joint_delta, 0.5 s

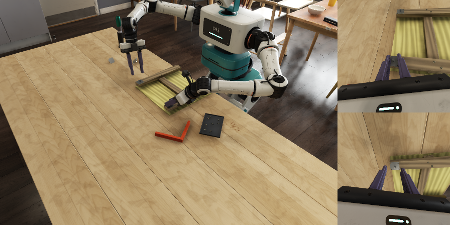R joints 107 41 -105 82 -67 75 -40, 550 -184 100, 7 28 -96, -98 22 0, 45. L joints 75 50 -77 91 -69 56 -45, 544 106 60, 17 -70 -70, -97 -24 0, 22. Torso joints 221. Base. Camera 1138 889 839, -46 -61 -65, -80 60 -1

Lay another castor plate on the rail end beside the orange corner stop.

R511581484455480571322513 L519502506505504517516500 B500500500
